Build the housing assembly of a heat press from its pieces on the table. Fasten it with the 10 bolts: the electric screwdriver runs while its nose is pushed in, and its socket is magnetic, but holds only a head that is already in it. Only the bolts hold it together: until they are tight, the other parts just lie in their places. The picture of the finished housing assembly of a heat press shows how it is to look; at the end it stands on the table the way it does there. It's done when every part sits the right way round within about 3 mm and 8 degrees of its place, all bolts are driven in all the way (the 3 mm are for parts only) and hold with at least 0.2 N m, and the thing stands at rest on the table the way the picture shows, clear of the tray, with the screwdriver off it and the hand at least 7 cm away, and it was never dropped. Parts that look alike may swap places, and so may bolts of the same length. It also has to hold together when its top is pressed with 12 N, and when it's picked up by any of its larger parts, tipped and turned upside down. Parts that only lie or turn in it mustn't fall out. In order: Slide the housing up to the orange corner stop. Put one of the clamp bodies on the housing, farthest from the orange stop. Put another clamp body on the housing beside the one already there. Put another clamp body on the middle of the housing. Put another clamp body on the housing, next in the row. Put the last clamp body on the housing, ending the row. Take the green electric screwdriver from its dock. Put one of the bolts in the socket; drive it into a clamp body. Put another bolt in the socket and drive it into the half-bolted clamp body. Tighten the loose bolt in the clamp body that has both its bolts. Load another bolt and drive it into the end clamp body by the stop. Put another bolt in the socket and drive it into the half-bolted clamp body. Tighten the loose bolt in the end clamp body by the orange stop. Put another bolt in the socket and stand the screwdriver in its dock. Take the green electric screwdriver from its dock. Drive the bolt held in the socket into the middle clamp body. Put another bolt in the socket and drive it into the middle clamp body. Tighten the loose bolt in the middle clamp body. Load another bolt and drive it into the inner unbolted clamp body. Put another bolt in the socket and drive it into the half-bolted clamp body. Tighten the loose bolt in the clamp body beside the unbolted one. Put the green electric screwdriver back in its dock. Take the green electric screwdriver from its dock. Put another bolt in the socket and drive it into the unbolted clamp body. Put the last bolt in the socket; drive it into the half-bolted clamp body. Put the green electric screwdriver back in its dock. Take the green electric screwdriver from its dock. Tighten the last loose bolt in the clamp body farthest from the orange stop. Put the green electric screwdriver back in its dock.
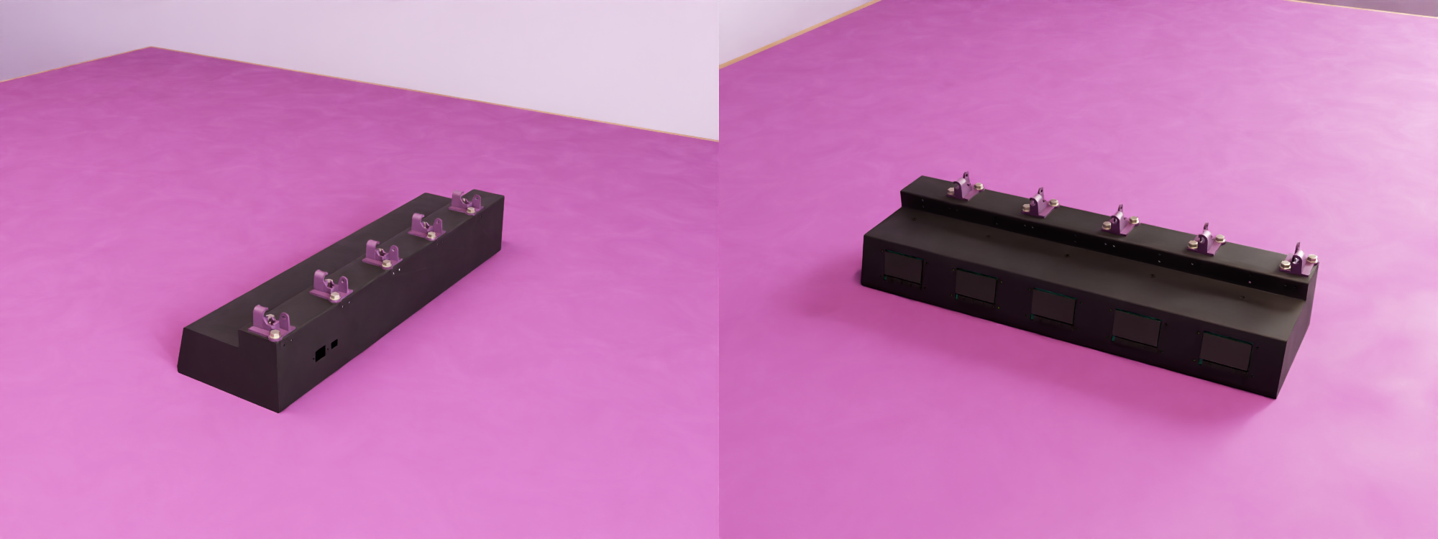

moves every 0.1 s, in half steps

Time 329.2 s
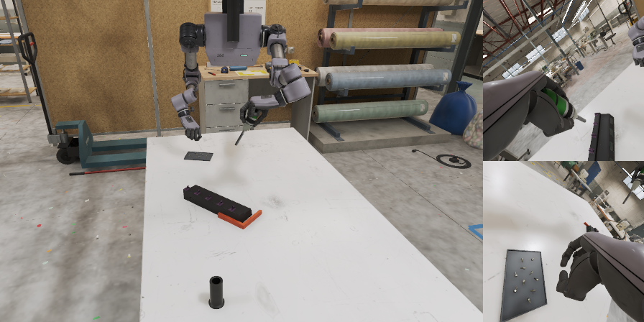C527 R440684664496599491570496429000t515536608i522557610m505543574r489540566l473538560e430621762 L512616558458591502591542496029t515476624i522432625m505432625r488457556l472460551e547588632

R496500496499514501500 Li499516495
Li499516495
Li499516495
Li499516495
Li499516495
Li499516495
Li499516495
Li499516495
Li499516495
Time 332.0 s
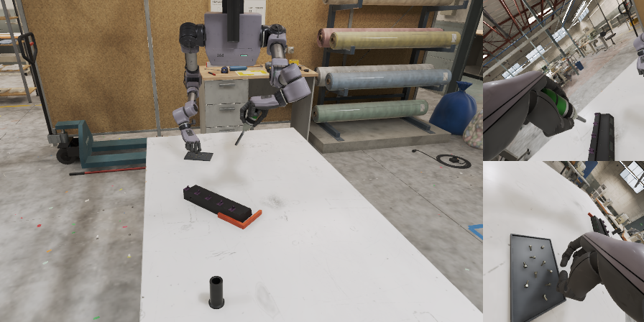C527 R440703664495600491567497426000t515536608i522557610m505543574r489540566l473538560e432624758 L512616558458591502591542496029t515476624i522432625m505432625r488457556l472460551e547588632

Li499516495
Li499516495
Li499516495
Li499516495
Li499516495
Li499516495
Li499516495
Li499516495
Li499516495
Li499516495
Li499516495
R500502500 Li499516495
R503506503 Li499516495
R507512504 Li499516495
R512520508 Li499516495
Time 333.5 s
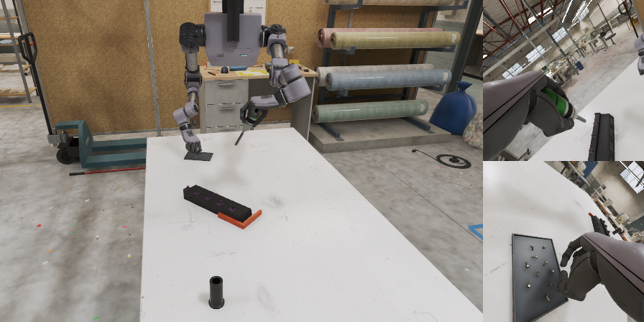C527 R440704665495600491567497426000t515536608i522557610m505543574r489540566l473538560e433624758 L512616558458591502591542496029t515476624i522432625m505432625r488457556l472460551e547588632

R512524511 Li499516495
R509522508 Li499516495
R504520504 Li499516495
R500514500 Li499516495
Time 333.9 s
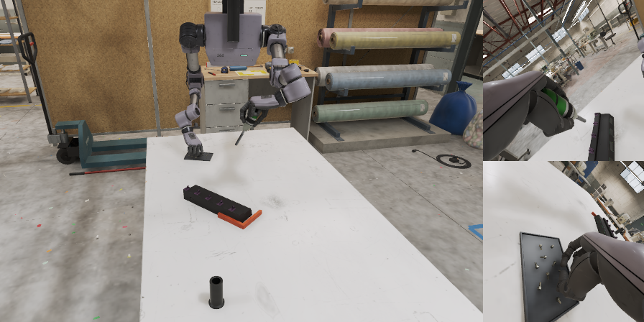C527 R442709667496600491567497426000t515536608i522557610m505543574r489540566l473538560e435625758 L512616558458591502591542496029t515476624i522432625m505432625r488457556l472460551e547588632

R499506499 Li499516495
Li499516495
Li499516495
Li499516495
Li499516495
Li500516495
Li500516495
Li500516495
Li500516495
R500502500 Li500516495
Lt504469489i500516495
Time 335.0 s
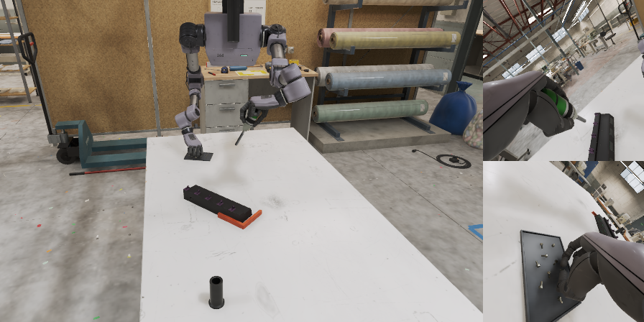C527 R442710667495600491567497426000t515536608i522557610m505543574r489540566l473538560e435625757 L512616558458591502591542496029t515476624i522432625m505432625r488457556l472460551e547588632

R501502499 Li500516495
Li499516495
R500502497 Lt504466487i499517494m499516493
Lt505465487i499518494
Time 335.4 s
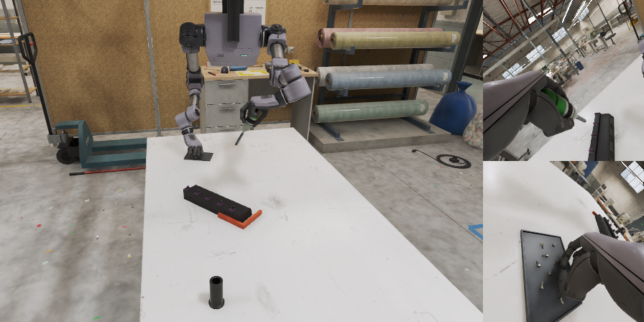C527 R442711666495600491567497426000t515536608i522557610m505543574r489540566l473538560e435625757 L512616558458591502591542496029t515476624i522432625m505433625r488457556l472460551e547588632

R499502499 Li499518494
Lt505464486i499518494
R501502499 Lt504466487i499518494
R501504499 Lt504465487
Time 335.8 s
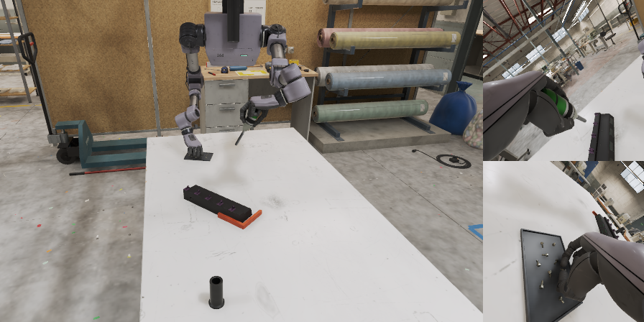C527 R442711666495600491567497426000t515536608i522557610m505543574r489540566l473538560e435625757 L512616558458591502591542496029t515476624i522432625m505433625r488457556l472460551e547588632

Lt504465486i499518494
R500500500 Lt504464486i499518494
Rt500500501 Lt504465487i499518494
Li499518494
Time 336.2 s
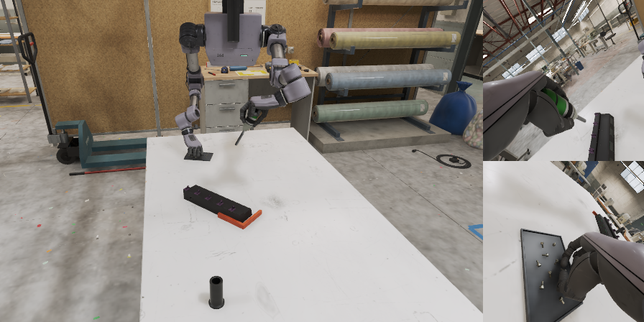C527 R442711666495600491567497426000t515536608i522557609m505543574r489540566l473538560e435625757 L512616558458591502591542496029t515476624i522432625m505433625r488457556l472460551e547588632

Li499518494
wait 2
Lt504466487i499517494
Lt504467488i499517495m499515494
Lt504468488i499516495
Rt500499501 Lt504468489i499516495m499515494
Li499516495
R500502500t500502500i500497500 Lt504469489i500516495m499514494
Rt500504500i499495500 Li500516495m499514494
Rt500504500 Li500516495
